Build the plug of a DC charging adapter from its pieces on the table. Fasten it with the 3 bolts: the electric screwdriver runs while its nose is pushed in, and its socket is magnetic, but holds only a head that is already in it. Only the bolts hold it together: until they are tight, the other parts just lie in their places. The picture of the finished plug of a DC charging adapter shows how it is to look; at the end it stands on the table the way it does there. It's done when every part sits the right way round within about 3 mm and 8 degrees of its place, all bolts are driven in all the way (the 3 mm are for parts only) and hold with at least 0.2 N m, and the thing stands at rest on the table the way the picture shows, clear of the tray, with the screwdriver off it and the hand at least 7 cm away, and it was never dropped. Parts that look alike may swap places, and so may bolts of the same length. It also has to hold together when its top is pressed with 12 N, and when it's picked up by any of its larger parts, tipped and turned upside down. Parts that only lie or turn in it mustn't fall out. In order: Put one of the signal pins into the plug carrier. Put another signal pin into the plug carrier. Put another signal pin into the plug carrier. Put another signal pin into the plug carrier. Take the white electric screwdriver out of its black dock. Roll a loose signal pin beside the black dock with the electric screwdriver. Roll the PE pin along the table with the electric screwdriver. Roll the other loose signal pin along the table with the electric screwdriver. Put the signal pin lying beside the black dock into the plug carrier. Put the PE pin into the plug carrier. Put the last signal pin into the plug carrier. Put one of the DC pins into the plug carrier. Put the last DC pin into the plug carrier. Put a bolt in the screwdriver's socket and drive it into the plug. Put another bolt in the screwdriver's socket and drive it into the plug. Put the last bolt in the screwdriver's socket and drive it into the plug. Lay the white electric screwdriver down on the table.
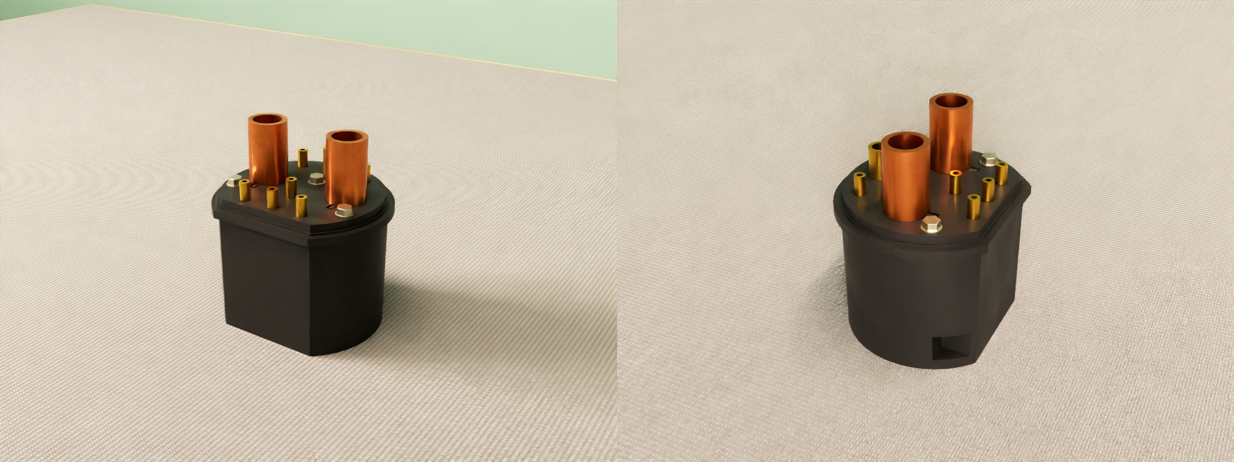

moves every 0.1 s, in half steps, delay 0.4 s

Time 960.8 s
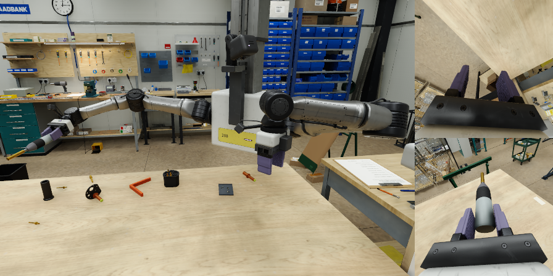C519 R312584512476533409403500526037e398553583 L540573405502600501569498573056e620542414

Re493442483 Le502494483
Re493442483 Le502494483
Re493442483 Le502494483
Re493442483 Le502494483
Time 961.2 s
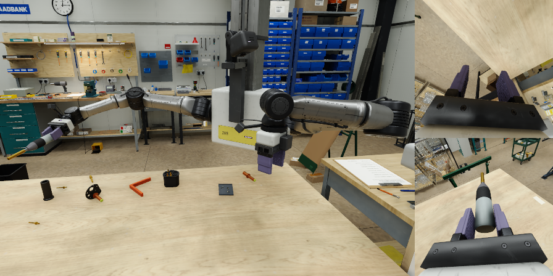C519 R312584513476533409403500526037e398551583 L541573405502600501569498573056e620541413

Re493442483 Le502494483
Re493442483 Le502494483
Re493442483 Le502494483
Re493442483 Le502494483
Re493444483 Le502494483
Re493444483 Le502494483
Re493444483 Le502494483
Re493444483 Le502494483
Re493444483 Le502494483
Re493444483 Le502494483
Re493444483 Le502494483
Re493444483 Le502494483
Re493444483 Le502494483
Re493444483 Le502494483
Re493444483 Le502494483
Re493444483 Le502494483
Re493444483 Le502494483
Re493444483 Le502494483
Re493444483 Le502494483
Re493444483 Le502494483
Re493444483 Le502494483
Re493444483 Le502494483
Re493444483 Le502494483
Re493444483 Le502494483
Re493444483 Le502494483
Re493444483 Le502494483
Re493444483 Le502494483
Re493444483 Le502494483
Re493444483 L491500500500504500500e495494480
Re493444483 L479502500500510500500e485494477
Re493444483 L462506501500520500500e469494469
Re493444483 L445508501500528500500e454494466
Re493444483 L436510499500532500500e444496465
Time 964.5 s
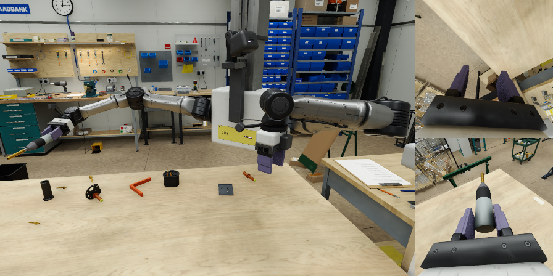C519 R312584513476533409403500526037e398551583 L540573405502600501569498573056e620540413

Re493444483 L433512499501534502500e439498465
Re493444483 L433518499501536502500e441500469
Re493444483 L436520499498536501500e440502471
Re493444483 L436528499498536501500e441506473
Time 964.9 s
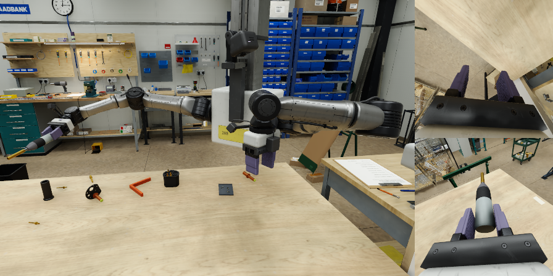C519 R312584513476533409403500526037e398551583 L531574405502600501580497560056e613540411

Re493444483 L434534500500534500500e440510474
Re493444483 L434546500500534500500e437518478
Re493444483 L433556499501534502500e438524480
Re493444483 L438566500501532502500e441528485
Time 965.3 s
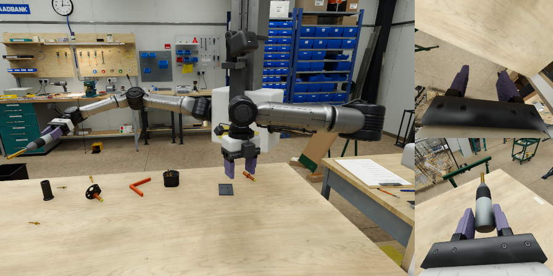C519 R312584513476533409403500526037e398551583 L517578405502600500593498537056e599541407

Re493444483 L441570501498530501500e445532487
Re493444483 L444572502498530501500
Re493444483 L443572500500530500500
Re493444483 L445566501500528500500
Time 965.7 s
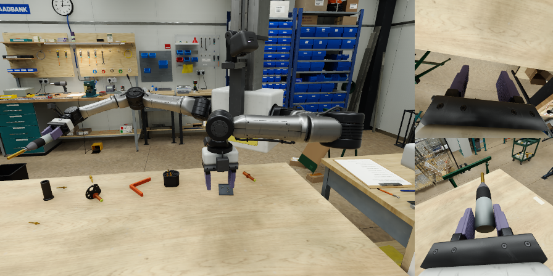C519 R312584513476533409403500526037e398551583 L503589405502600501599498512056e585545405

Re493444483 L451560502499524503500
Re493444483 L464546502499518503500
Re493444483 L479530500500512500500
Re493444483 L491514500500506500500
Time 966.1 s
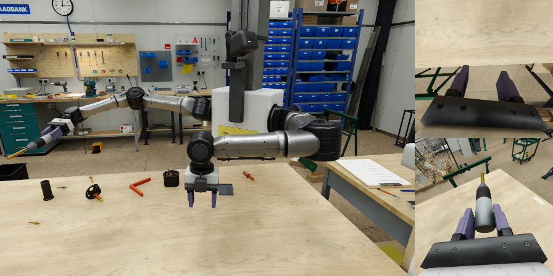C519 R312584513476533409403500526037e398551583 L490604405503600500599497489056e573553405

Re493444483 L496504500
Re493444483
Re493444483
Re493444483
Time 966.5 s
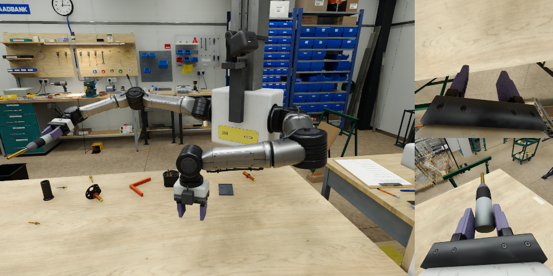C519 R312584513476533409403500526037e398551583 L484613405502600500597498477056e565558406

Re493444483
Re493444483
Re493444483
Re493444483
Re493444483
Re493444483
Re493444483
Re493444483
Re493444483
Re493444483
Re493444483
Re493444483
Re493444483
Re493444483
Re493444483
Re493444483
Re493444483
Re493444483
Re493444483
Re493444483
Re493444483
Re493444483
Re493444483
Re493444483
Re493444483
Re493444483
Re493444483
Re493444483
Re493444483
Re493444483
Re493444483
Re493444483
Re493444483
Re493444483
Re493444483
Re493444483
Re493444483
Re493444483
Re493444483
Re493444483
Re493444483
Re493444483
Re493444483
Re493444483
Re493444483
Re493444483
Re493444483
Re493444483
Re493444483
Re493444483
Re493444483
Re493444483
Re493444483
Re493444483
Re493444483
Re493444483
Re493444483
Re493444483
Re493444483
Re493444483
Re493444483
Re493444483
Re493444483
Re493444483
Re493444483
Re493444483
Re493444483
Re493444483
Re493444483
Re493444483
Re493444483
Re493444483
Re493444483
Re493444483
Re493444483
Re493444483
Re493444483
Re493444483
Re493444483
Re493444483
Re493444483
Re493444483
Re493444483
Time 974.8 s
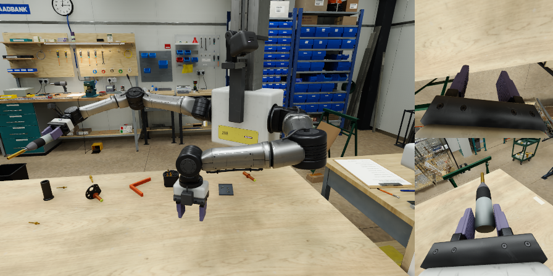C519 R312584513476533409403500526037e398551583 L483613406502600500597498477056e564559406

Re493444483
Re493444483
Re493444483
Re493444483
Re493444483
Re493444483
Re493444483
Re493444483
Re493444483
Re493444483
R500502500e493448483 L498500501502498499510
R500512496492502502500e492456482 L497500504506496499500
R498530485489504504500e491480480 L495498507512490498500e495504503
R496554477484508504500 L496500514519484496500
R497570470482510505500 L496498518525478495500
R498582464481512506500 L495496519528476496500
R511574457484514504500 L491492521528476501500
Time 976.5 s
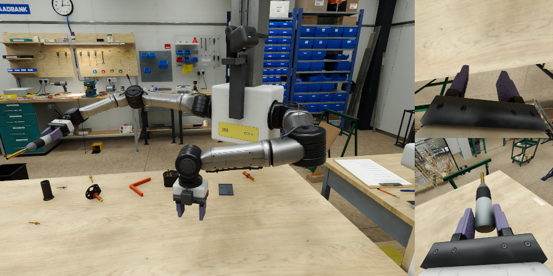C519 R312586512475530408404500527037e397549582 L483613406503600503598498479056e564557406

R535560455496520500500 L489494522528478501500
R559534458507522496500 L491494521528476501500
R575506463517522493500e513476564 L491494521529476502500
R571490467518518492500 L494496517524480502500e507518505
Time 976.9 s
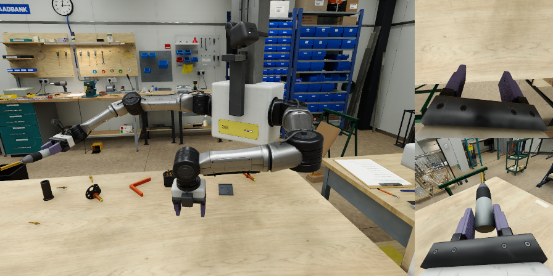C519 R312602504466517408406500534037e396557576 L482612410504598522600497495066e562561407

R547490478512510493500e510500534 L493496508515488503500
R526496490505502497500 L496502505508494502500
R522494490502500499500e502498508 L498500505505496502500
R518490488501502497500e496472493 L498496505505496502500
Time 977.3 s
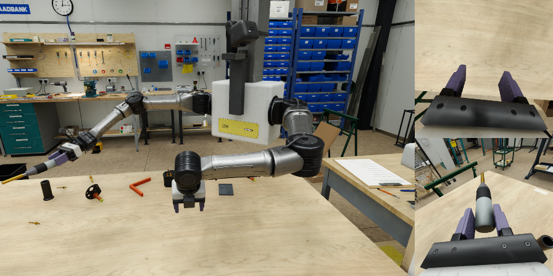C519 R324608496451526417414500551037e397557584 L481611415497591542599498512066e563564407

R511494491503504498500 L496496500505496502500
R510494494504506500500 L497500502505494502500
R516494496503506498500 L498498505505494502500
R517494493503504498500 L498500505504496500500
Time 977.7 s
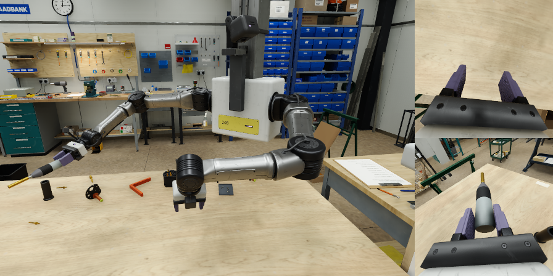C519 R331607492450533420415500553037e399557589 L480611416494588548599498517066e564566408

R516494491503504498500 L497498504504496500500
R517494493503504498500e499470489 L496498505505496502500
R522492490505506497500e501476493 L497498504508494502500e506514499
R529494486506508494500e501486497 L497498506511492503500
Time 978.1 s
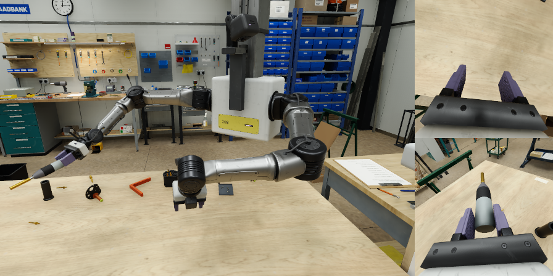C519 R334607491448537424417500556037e398550587 L480611417491586551598498521066e565567408

R534494483506508494500e502492499 L495496507511490503500
R534490483506508494500 L494494506509490504500
R534494483508508493500 L495500507511490503500
R554490477512514489500 L495494512517486506500
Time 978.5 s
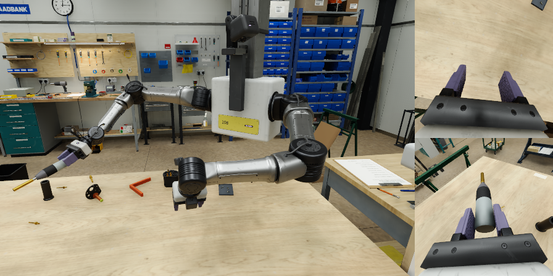C519 R338606489446543428420499560037e397543584 L479611418488583555597497524066e565568408

R575490470518520483500e497478474 L491496517524480510500
R586488466522520481500e497482465 L489496518525476511500
R587488463519520480500e495492459 L488496516526476513500
R587490463518522479500e494504453 L488498516526476513500
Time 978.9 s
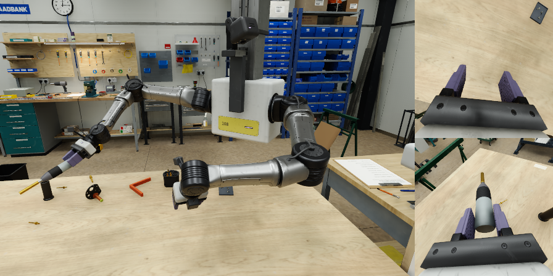C519 R346605486443551435425499566037e397540583 L478610420482578560595498532066e567571408

R587490463515522478500e493510447 L488496516524476514500
R586490461515522478500e496516443 L488496516523478517500
R584488462514522476500e499512436 L488496516524476519500
R587486463514522476500 L489498518524476519500
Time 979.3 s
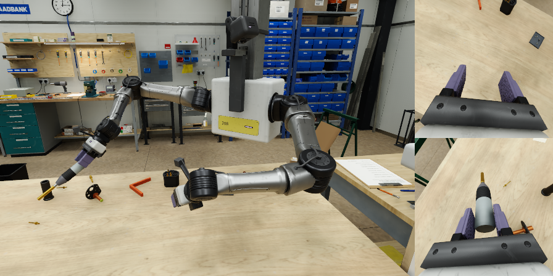C519 R365603479443568454436499577037e397536576 L476609423464563569588498547066e572577409

R589482462511522475500 L488494516522476520500
R589484462511522475500 L487498514520476519500
R590486461511524475500 L487498514519476522500
R590488461509524475500 L489498513519476522500
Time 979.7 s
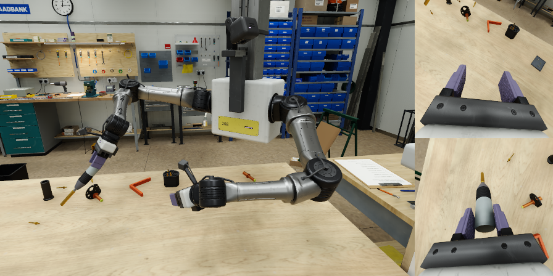C519 R384602471452583473450499586037e396538563 L474608427445545571579498562066e579586411

R590488461508524473500e519490427 L488498511517476522500
R590488461508524473500 L490498510515478523500
R591486458506524474500 L490498510515478523500
R592488460505524472500e523498439 L493498508512482518500
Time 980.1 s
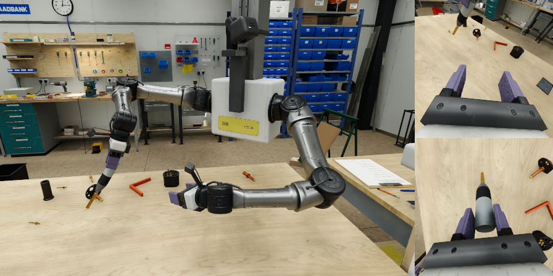C519 R404599463466593489464498593037e398534547 L471608431428525565567499574066e585595415

R590486461504522470500 L494500506507488512500
R589482459502522471500 L497500502503494505500
R589480459501524472500e525504450 L498498501501498502500
R587482458501522472500
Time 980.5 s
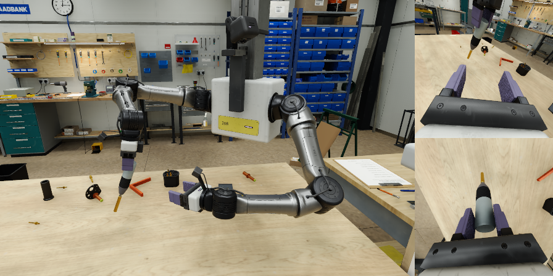C519 R424596455486599499481498598037e402533533 L469608433416505554554499584066e588606422

R578484463500520475500
R556490473499514482500
R533494481499508489500
R516496491499504494500
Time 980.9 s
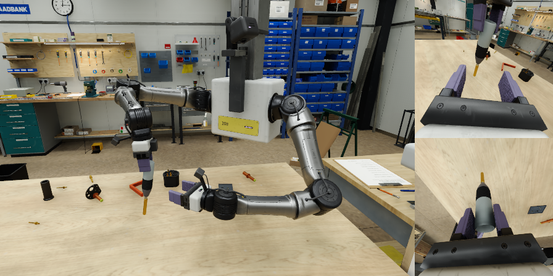C519 R444593446508600502497499600037e406533521 L469608434414500550550499586066e589610424

Re503496496 L499500498
hold
hold
hold
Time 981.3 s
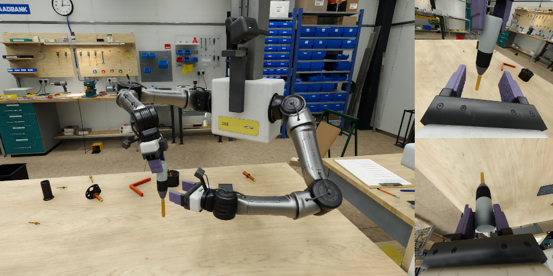C519 R455591441520598500506499600037e410536515 L469608434414500550550499586066e589610424

R497496499502502499500
hold
hold
R500498500 L500500500
hold
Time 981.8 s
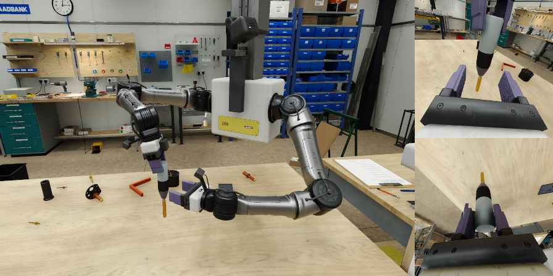C519 R455591441520598500506499600037e410535515 L469608434414500550550499586066e589610424

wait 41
L500500500500500500486
L495500503
L487500505
L475498512
L462498519
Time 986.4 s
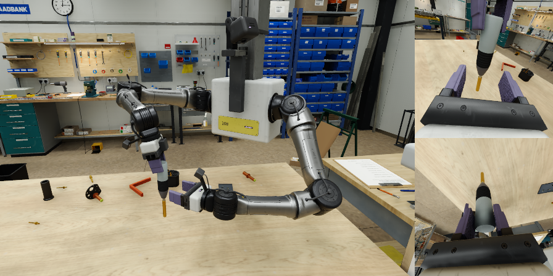C519 R455591441521598500507498600037e410535515 L469608434414500550550499586066e589610424

L457498522
L457500522
L460500522
L461500520
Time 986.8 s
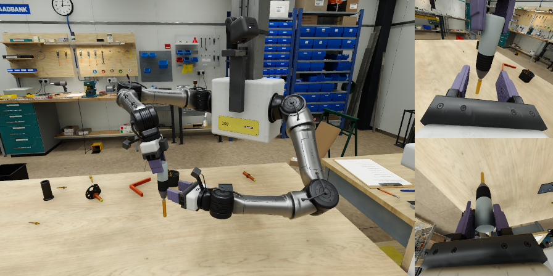C519 R455591441521598500507498600037e410535515 L465608436414500550550499586052e587610425

L468500516
L477498513
L488500507
hold
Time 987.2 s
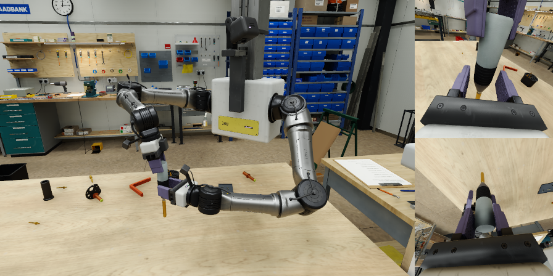C519 R455591441521598500507498600037e410535515 L456608441414500550550499586052e578610425

hold
L500500500500500500460
L500500500500500500460
L500500500500500500460
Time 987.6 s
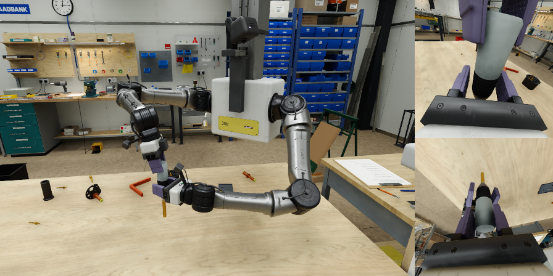C519 R455591441521598500507498600037e410535515 L452608443414500550550499586052e573610426

hold
L499500498500500500460
L499498498500500500460
R500498500
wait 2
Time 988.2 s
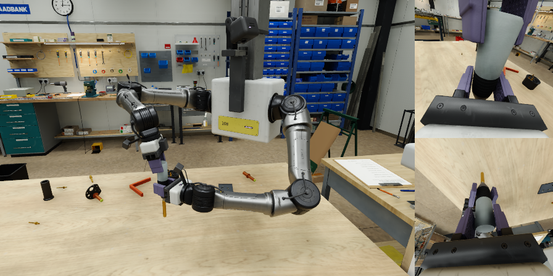C519 R455591441521598500507498600037e410535515 L452608443414500550550499586038e573610426

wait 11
R500500500500500500519
hold
hold
R500500500
hold
hold
hold
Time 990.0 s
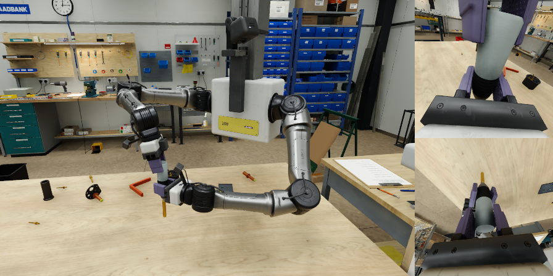C519 R455591440521598500507498600037e410535515 L452608443414500550550499586038e573610426

hold
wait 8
R500492500
R500484500
R499466498
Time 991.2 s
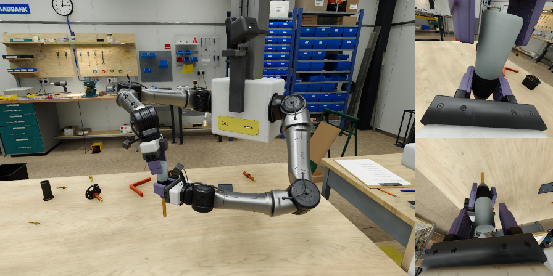C519 R455591441521598500507498600056e410535515 L452608443414500550550499586038e573610426

R499450498
R501442497e506468503
R499444498
R500454500
R500470500
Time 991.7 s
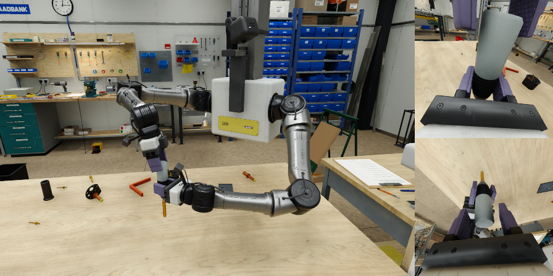C519 R455588441521598500507498600056e410534515 L452608443414500550550499586038e573610426

R500486500
L500500500
hold
hold
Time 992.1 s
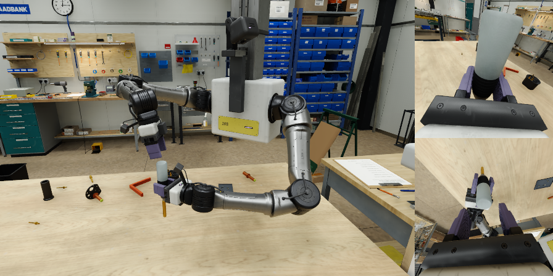C519 R455576440521598500507498600056e411528516 L452608443414500550550499586038e573611426

hold
hold
hold
hold
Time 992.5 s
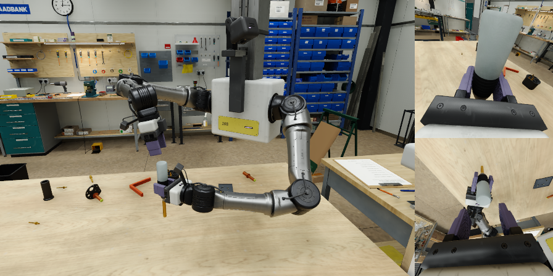C519 R455574440521598500507498600056e411527516 L452608443414500550550499586038e573611426

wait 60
L504498495498502497500
L509498488496504493500
L517496477491504484500e514450463
L525496467487506477500
L532494459484508475500
L536496457483510473500
L537496459482510471500
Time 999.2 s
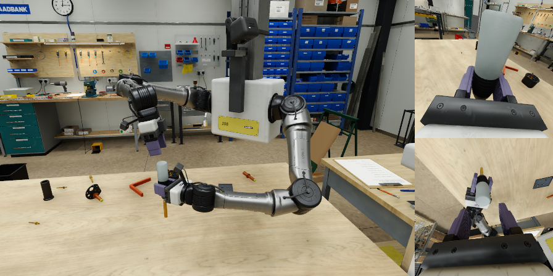C519 R455574441521598500507498600056e411527516 L453608442414503551551499586038e574609424

L537498459482510471500
L535500460480510472500
L535502460480510472500e506436478
L536504457480508472500
